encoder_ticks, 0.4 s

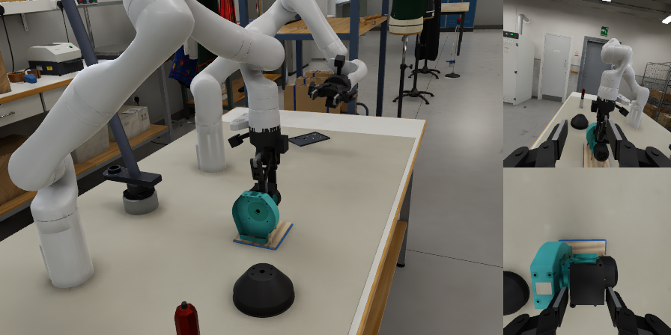R joints 10 49 -61 90 46 69 100, 416 5 146, 1 -1 -100, -1 100 -1, 53. L joints -41 51 -23 98 -59 91 134, 495 240 304, 1 -100 0, -99 0 16, 54. Camera 821 -890 605, -41 82 -39, 90 42 -6
2163,2605,1351,3076,2571,2832,3183,53,1578,2629,1786,3166,1377,3079,3569,54

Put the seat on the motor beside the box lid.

2160,2594,1344,3067,2560,2847,3191,53,1577,2629,1786,3166,1376,3079,3570,54
